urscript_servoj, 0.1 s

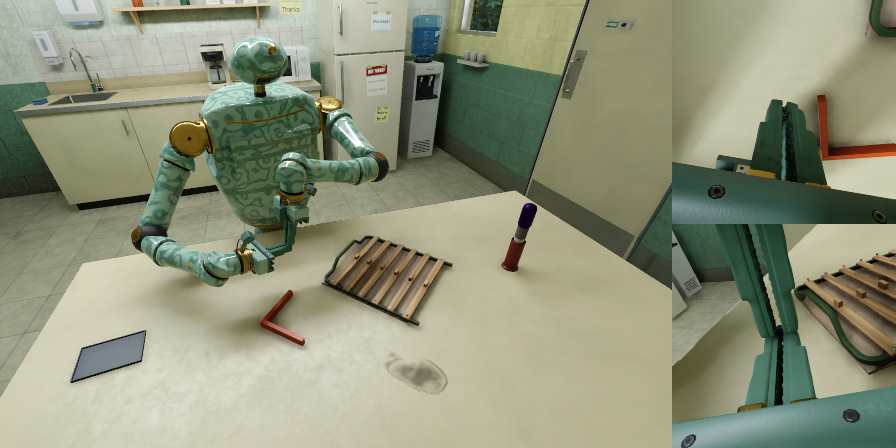R joints 32 40 -34 100 -83 82 -103, 422 -90 119, -17 97 -18, 98 17 0, 2. L joints 81 5 -75 100 110 -117 49, 420 -78 141, 4 -19 -98, 99 17 0, 5. Torso joints 258. Base. Camera 1150 -319 692, -73 40 -55, 50 87 -3
servoj([0.5659, 0.6944, -0.5930, 1.7476, -1.4417, 1.4252, -1.8037]) # right
rq_move(250) # right
servoj([1.4179, 0.0878, -1.3081, 1.7531, 1.9118, -2.0385, 0.8549]) # left
rq_move(243) # left
set_torso([0.258])
set_base([0.000, 0.000, 0.0000])

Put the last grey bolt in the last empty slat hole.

servoj([0.5675, 0.6943, -0.5955, 1.7488, -1.4448, 1.4237, -1.7968]) # right
rq_move(244) # right
servoj([1.4174, 0.0876, -1.3067, 1.7536, 1.9107, -2.0368, 0.8540]) # left
